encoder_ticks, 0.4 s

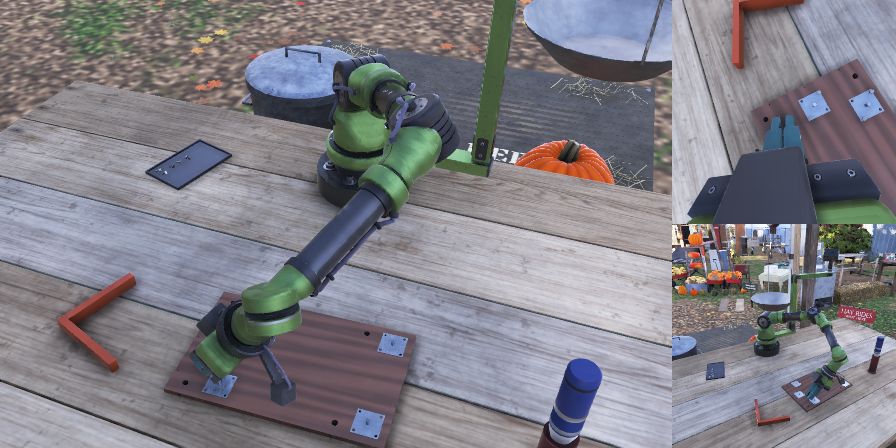R joints -39 72 -63 70 2 84 69, 506 -42 798, -13 -56 -82, -98 22 0, 7. Camera 966 331 1502, -72 -29 -64, -36 93 -1
1601,2872,1330,2843,2068,2999,2832,7

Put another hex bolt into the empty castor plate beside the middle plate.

1600,2872,1331,2849,2072,2992,2833,7
